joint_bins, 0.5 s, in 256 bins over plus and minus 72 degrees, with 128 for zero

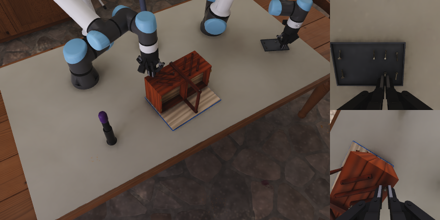R joints 20 -15 125 112 88 72, 356 -160 204, 2 3 -100, -79 -61 -3, 11. L joints -54 11 132 143 90 -79, 413 677 29, -1 0 -100, 42 91 0, 3. Camera 1093 -509 1119, -48 27 -83, 49 87 0

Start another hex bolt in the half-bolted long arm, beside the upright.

127 128 128 127 127 91 0 128 128 128 128 128 128 9
